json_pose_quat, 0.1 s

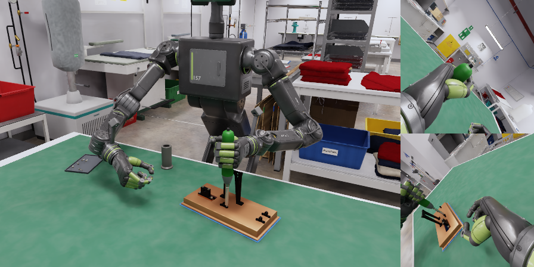R 565 52 89, -47 81 -35, 88 44 -16, 4, tips 18 33 106, 18 62 108, 7 43 74, -10 40 66, -22 39 60. L 562 224 223, 59 -80 6, -79 -59 -13, 0, tips 35 -63 103, 20 -36 71, 5 -35 70, -9 -30 65, -21 -29 64. Base. Camera 1270 567 562, -83 -42 -36, -46 89 1
{"right": {"position": [0.565, 0.052, 0.089], "rotation": [0.516, -0.468, -0.675, -0.242], "gripper": 0.004, "thumb": [0.018, 0.033, 0.106], "index": [0.018, 0.062, 0.108], "middle": [0.007, 0.043, 0.074], "ring": [-0.010, 0.040, 0.066], "little": [-0.022, 0.039, 0.060]}, "left": {"position": [0.562, 0.224, 0.223], "rotation": [0.286, 0.592, -0.348, 0.669], "gripper": 0.000, "thumb": [0.035, -0.063, 0.103], "index": [0.020, -0.036, 0.071], "middle": [0.005, -0.035, 0.070], "ring": [-0.009, -0.030, 0.065], "little": [-0.021, -0.029, 0.064]}, "base": [0.000, 0.000, 0.000]}

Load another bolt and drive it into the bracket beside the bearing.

{"right": {"index": [0.018, 0.061, 0.108], "middle": [0.007, 0.044, 0.074]}, "left": {"position": [0.562, 0.223, 0.224], "rotation": [0.286, 0.592, -0.347, 0.669], "thumb": [0.034, -0.066, 0.101], "index": [0.021, -0.044, 0.056], "middle": [0.005, -0.045, 0.056], "ring": [-0.011, -0.044, 0.055], "little": [-0.021, -0.039, 0.048]}}
